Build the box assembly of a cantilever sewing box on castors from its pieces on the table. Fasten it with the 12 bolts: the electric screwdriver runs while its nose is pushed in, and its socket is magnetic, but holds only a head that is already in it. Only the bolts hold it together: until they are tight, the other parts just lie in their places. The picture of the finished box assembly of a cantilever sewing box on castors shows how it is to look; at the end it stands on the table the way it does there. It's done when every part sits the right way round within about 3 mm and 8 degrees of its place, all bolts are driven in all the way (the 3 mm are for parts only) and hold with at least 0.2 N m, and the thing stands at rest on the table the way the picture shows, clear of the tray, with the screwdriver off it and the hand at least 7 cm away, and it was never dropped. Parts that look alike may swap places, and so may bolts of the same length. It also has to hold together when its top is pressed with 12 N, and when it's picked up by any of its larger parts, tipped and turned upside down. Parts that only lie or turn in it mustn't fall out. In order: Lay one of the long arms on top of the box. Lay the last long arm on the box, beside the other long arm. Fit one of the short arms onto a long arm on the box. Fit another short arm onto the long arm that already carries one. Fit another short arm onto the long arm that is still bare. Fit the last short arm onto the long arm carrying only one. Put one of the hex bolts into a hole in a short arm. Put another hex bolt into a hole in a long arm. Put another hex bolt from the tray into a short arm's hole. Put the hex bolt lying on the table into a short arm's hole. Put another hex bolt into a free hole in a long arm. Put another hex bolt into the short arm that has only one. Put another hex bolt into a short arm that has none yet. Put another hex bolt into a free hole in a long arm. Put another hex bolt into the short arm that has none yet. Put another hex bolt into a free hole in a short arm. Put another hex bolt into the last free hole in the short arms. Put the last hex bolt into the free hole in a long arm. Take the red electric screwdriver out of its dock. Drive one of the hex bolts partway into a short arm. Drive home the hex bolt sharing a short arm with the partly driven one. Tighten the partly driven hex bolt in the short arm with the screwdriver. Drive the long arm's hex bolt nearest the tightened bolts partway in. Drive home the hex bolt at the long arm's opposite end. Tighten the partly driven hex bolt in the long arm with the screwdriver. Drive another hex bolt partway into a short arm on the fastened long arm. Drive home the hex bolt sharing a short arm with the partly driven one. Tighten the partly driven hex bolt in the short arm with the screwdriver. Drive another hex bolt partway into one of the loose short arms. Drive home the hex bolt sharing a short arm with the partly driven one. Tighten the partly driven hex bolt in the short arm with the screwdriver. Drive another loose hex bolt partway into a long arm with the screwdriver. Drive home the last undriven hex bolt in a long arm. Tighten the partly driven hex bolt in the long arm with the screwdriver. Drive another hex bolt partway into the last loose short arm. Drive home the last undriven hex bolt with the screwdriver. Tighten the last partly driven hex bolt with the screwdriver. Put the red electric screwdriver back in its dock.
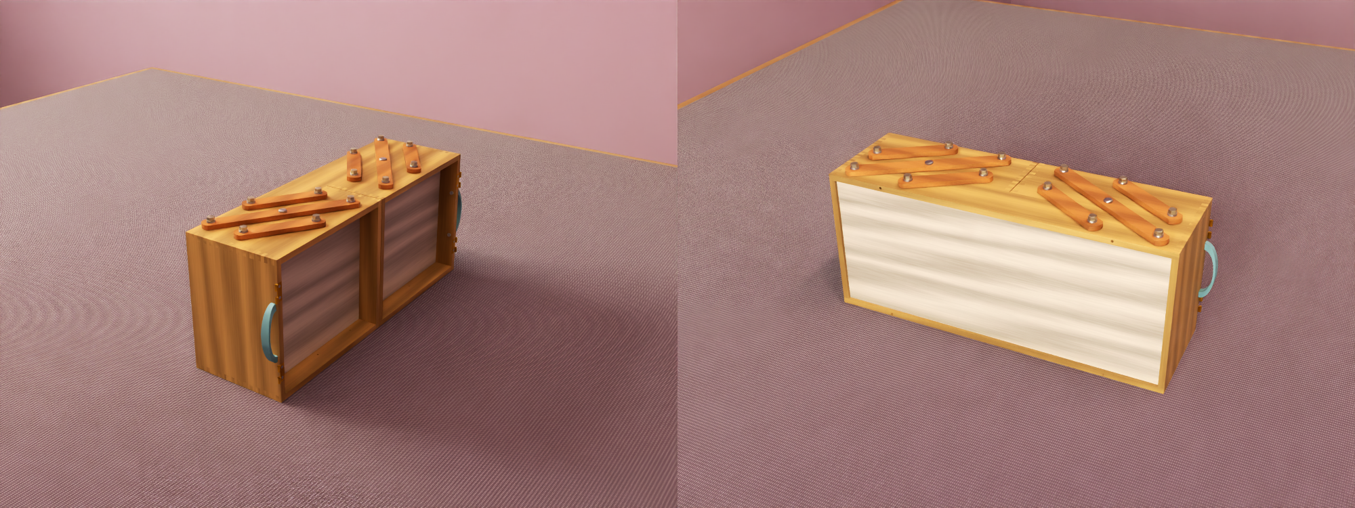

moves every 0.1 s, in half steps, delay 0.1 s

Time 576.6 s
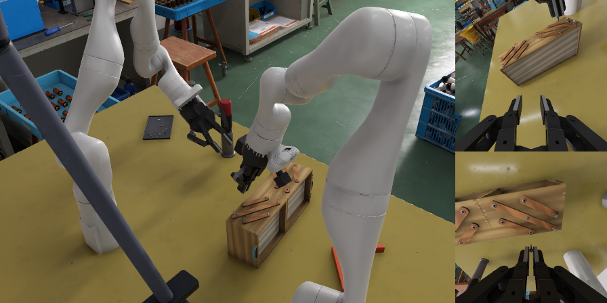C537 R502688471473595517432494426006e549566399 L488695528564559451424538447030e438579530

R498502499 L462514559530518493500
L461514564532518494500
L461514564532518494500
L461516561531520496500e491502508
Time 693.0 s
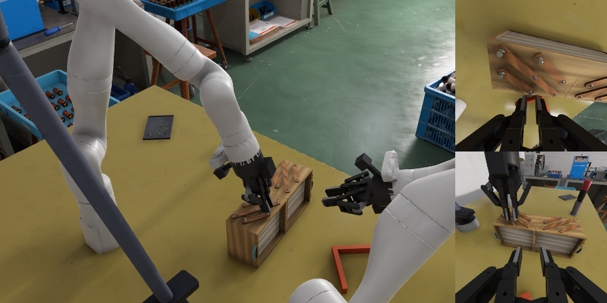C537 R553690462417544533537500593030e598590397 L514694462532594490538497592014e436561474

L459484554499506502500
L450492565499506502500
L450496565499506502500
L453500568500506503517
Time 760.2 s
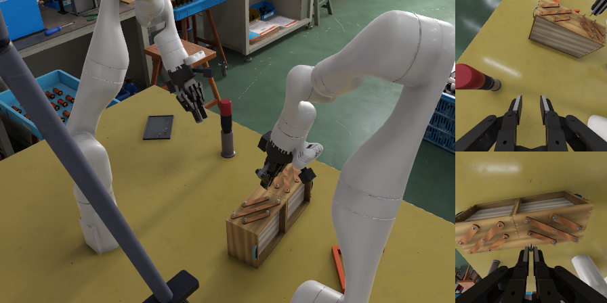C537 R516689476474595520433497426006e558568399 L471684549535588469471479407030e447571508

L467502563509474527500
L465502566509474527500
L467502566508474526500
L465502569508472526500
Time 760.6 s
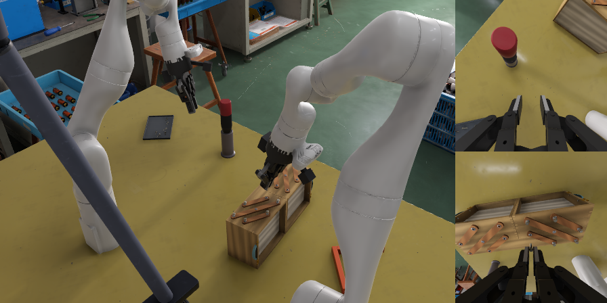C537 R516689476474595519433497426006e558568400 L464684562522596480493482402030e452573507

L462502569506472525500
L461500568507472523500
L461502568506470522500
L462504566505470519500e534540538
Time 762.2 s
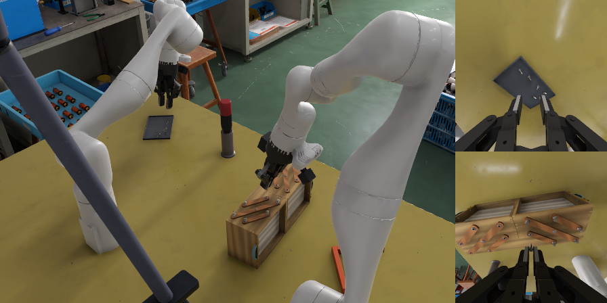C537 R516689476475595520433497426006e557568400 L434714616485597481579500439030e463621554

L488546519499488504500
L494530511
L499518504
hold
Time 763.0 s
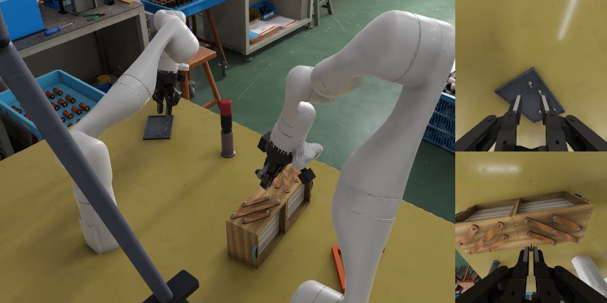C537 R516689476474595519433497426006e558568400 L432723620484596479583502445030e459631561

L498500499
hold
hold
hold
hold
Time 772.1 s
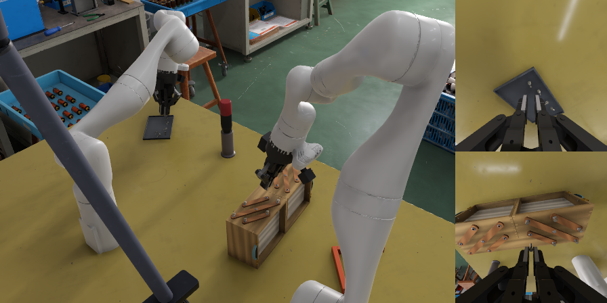C537 R516689476474595519433497426006e558568400 L432723619484596478585502448011e459632561

L504508488500470500500e502506501
L504508485500464500500
L503508482500462500500
L505508484500464500500
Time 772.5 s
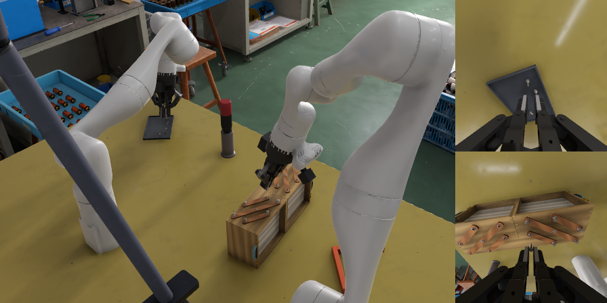C537 R516689476474595519433497426006e558568400 L432725616489596475594502467011e459632561

L504508485500468500500
L504510488500472500500
L502510491500480500500
L501512496501488498500
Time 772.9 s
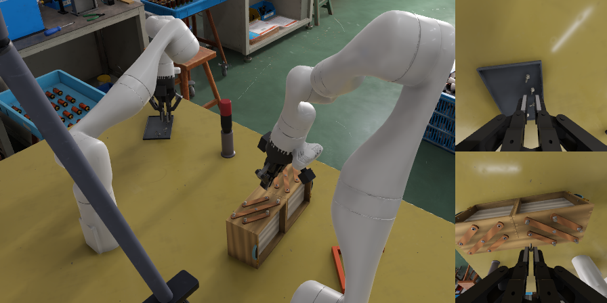C537 R516689476474595519433497426006e558568400 L433726613495596473600503490011e459632561

L500512497
L500510497498498499500
L501506498
L498506499
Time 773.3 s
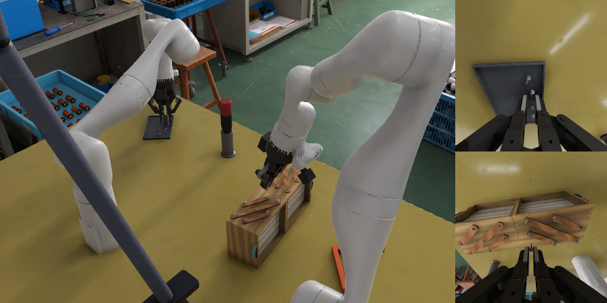C537 R516689476474595520433497426006e558568400 L433729612497596473600502496011e459632561

hold
L500502500
L500502500500500500496
hold
hold
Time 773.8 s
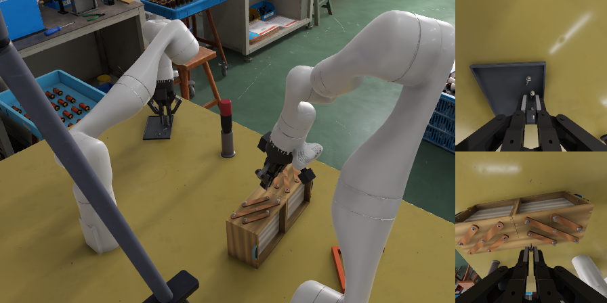C537 R516689476475595519433497426006e558568400 L433729612498596473600502496011e459633561

hold
hold
hold
L500502500500500500494
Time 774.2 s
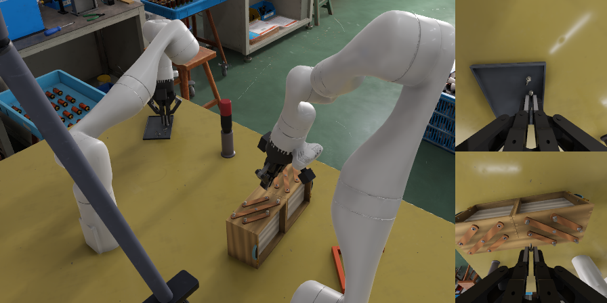C537 R516689476474595519433497426006e558568400 L433729612497596473600502496004e459633561

hold
hold
hold
hold
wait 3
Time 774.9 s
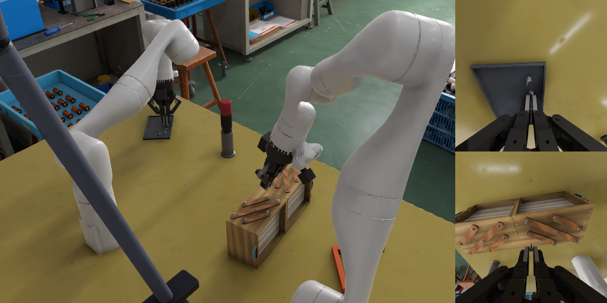C537 R516689476474595519433497426006e558568400 L433729612497596473600502496002e459633561

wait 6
R500506500
R500512500
R500516500
R499514502
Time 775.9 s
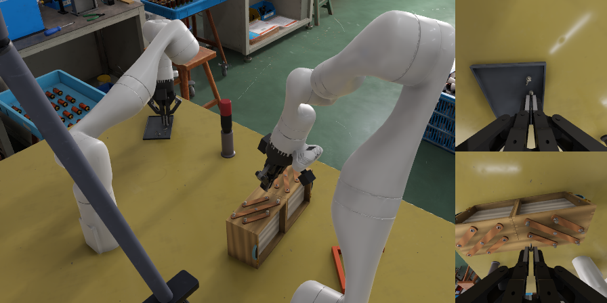C537 R516690476474595519433497426006e558569401 L433729612497596473600502496002e459633561

R497514500
R498514499
R500514500
R502514501
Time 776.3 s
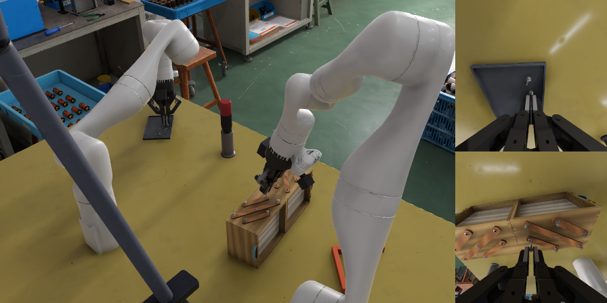C537 R516693476474595519433497426006e558570403 L433729612497596473600502496002e459633561

R499514502
R500512500
R500508500
hold
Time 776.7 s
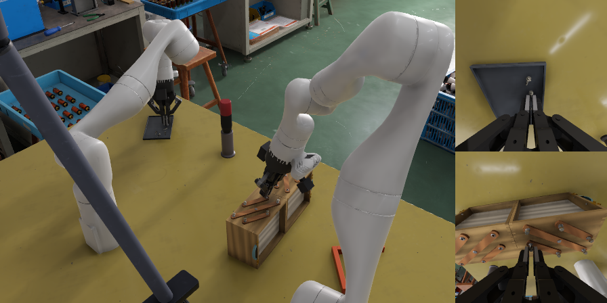C537 R516696477475595519433497426006e559571405 L433729612497596473600502496002e459633561

hold
hold
hold
hold
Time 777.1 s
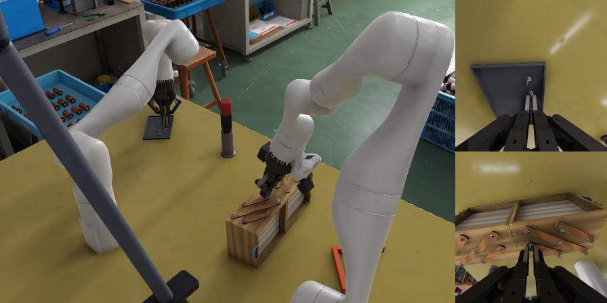C537 R516696477474595519433497426006e559571405 L433729612497596473600502496002e459633561

hold
hold
hold
hold
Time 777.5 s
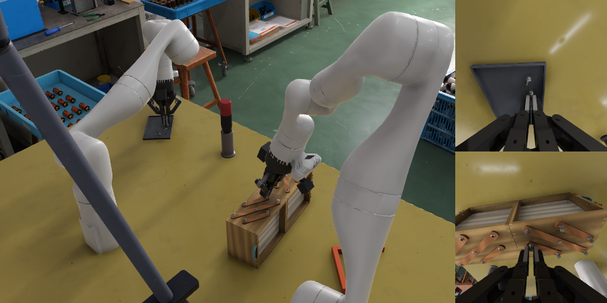C537 R516696477474595519433497426006e559571405 L433729612497596473600502496002e459633561

hold
hold
hold
hold
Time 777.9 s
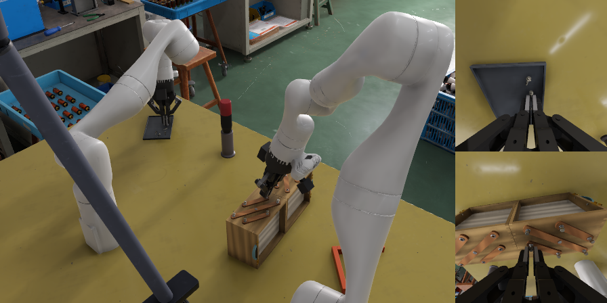C537 R516696477474595520433497426006e559571405 L433729612497596473600502496002e459633561

hold
hold
hold
hold
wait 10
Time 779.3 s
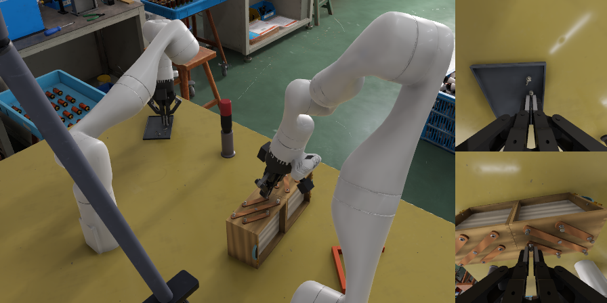C537 R516696477474595520433497426006e559571405 L433729612497596473600502496002e459633561

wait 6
R500500500500500503500
R500500500502500504500
hold
hold
hold
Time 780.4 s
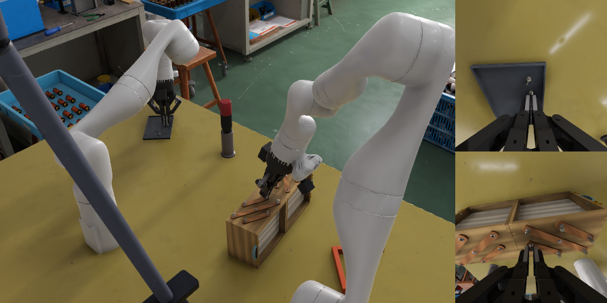C537 R516696477473594520433497426006e560571404 L433729612498596473600502496002e459633561

hold
hold
hold
hold
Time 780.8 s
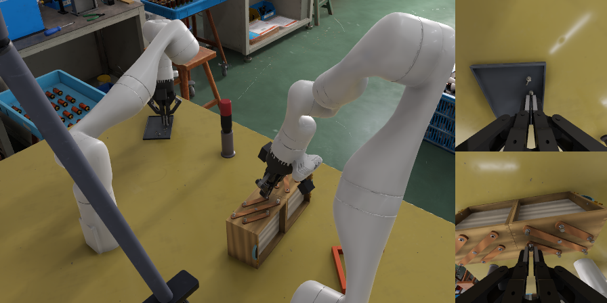C537 R516696477473594520433497426006e560571404 L433729612497596473600502496002e459633561

hold
hold
hold
hold
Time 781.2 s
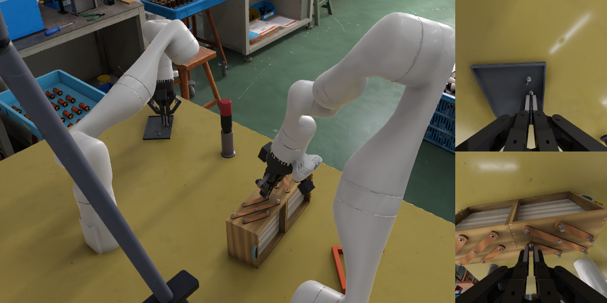C537 R516696477473594520433497426006e560571404 L433729612497596473600502496002e459633561

hold
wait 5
R500500500499500502500
hold
hold
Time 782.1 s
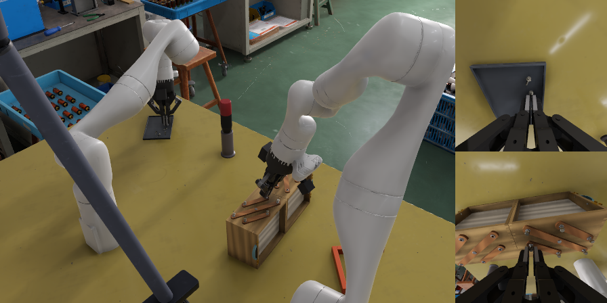C537 R516696477473594520433496426006e560571404 L433729612497596473600502496002e459633561

hold
hold
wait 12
R500500500500500500507
hold
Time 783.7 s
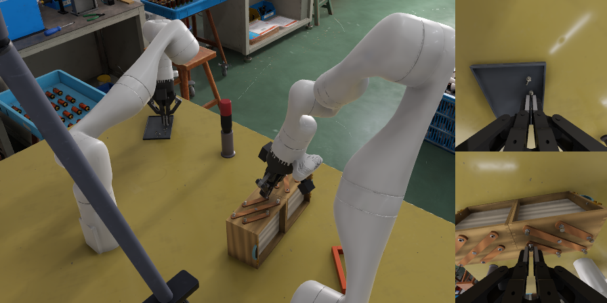C537 R516696477472594520433496426006e561571405 L433729612497596473600502496002e459633561

hold
hold
hold
hold
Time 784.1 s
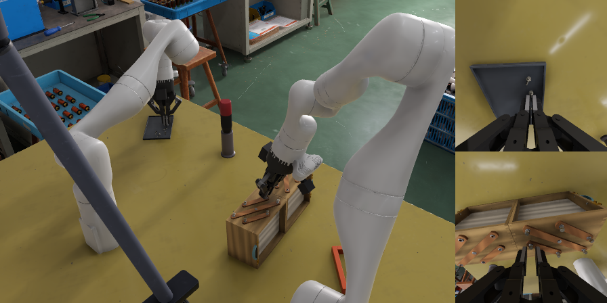C537 R516696477472594520433496426013e561571405 L433729612497596473600502496002e459633561

hold
hold
hold
hold
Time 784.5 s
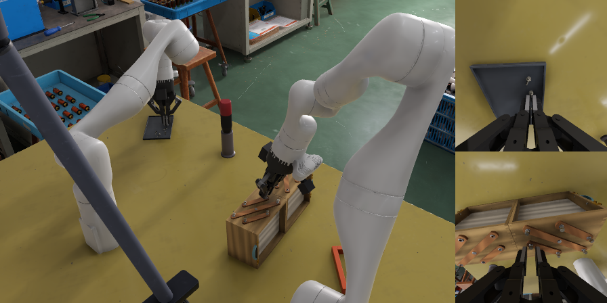C537 R516696477472594520433496426013e561571405 L433729612497596473600502496002e459633561

hold
hold
hold
hold
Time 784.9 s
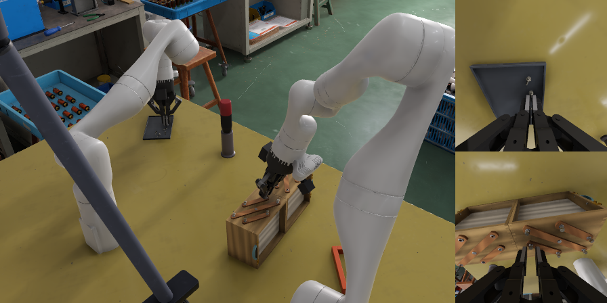C537 R516696477472594520433496426013e561571405 L433729612497596473600502496002e459633561

hold
hold
hold
hold
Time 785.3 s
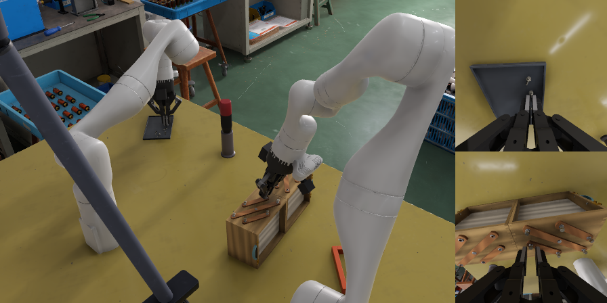C537 R516696477472594520433496426013e561571405 L433729612497596473600502496002e459633561

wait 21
L501500498
R500496500 L500494500
R500490503 L501484498
R503478510502498501500 L502468497501504498500
R505468519501494498500 L507456490499508494500
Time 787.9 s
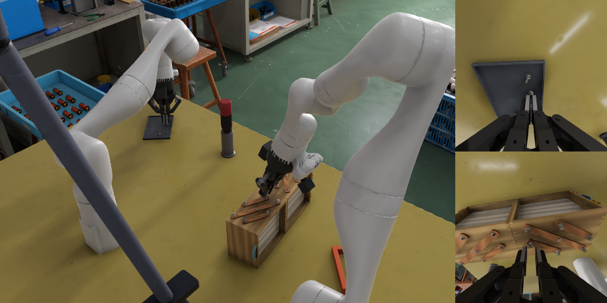C537 R516695477472594520433496426013e561571404 L433727612498596473600501496002e459632561

R511456538501488498500 L517448481498512489500e503462482
R514448558501480498500 L526444469498518483500
R519448577501474496500 L534440463499522479500
R517448586501470496507 L534440458498526476500
